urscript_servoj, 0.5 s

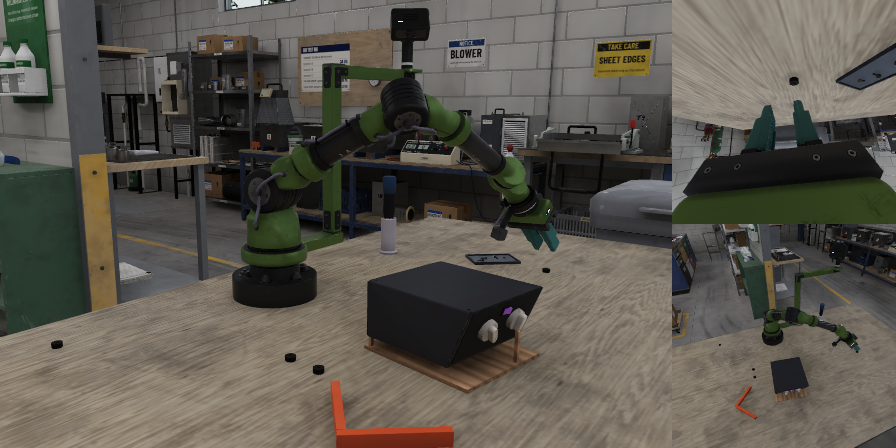R joints -8 57 57 93 -69 22 1, 372 471 79, 18 65 -74, -98 18 -8, 28. Camera 821 -805 378, -62 76 -20, 77 64 0
servoj([-0.1311, 0.9861, 0.9888, 1.6147, -1.2000, 0.3867, 0.0204])
rq_move(178)

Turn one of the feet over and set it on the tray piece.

servoj([-0.0618, 1.3297, 1.2232, 1.4807, -1.1279, 0.4069, -0.4160])
